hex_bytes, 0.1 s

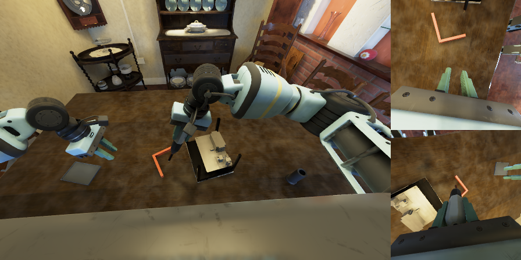R -49 356 269, -37 93 -3, -93 -37 -6, 32. L -311 423 245, 26 96 2, 7 0 -100, 24. Base. Camera 632, 0 77 64, 100 0 0

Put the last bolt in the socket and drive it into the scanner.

8207507808797F97FFCB880981171C8027337FDC7A800800800
